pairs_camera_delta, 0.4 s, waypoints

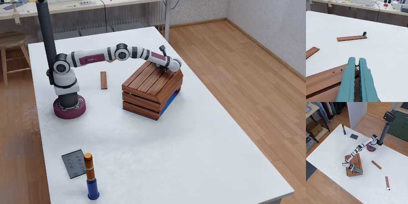R -8 -253 1908, -50 -25 83, 85 -31 42, 6. Camera 1144, 2 -79 -61

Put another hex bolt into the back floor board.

position x=+0 y=+3 z=+2 grip=-6
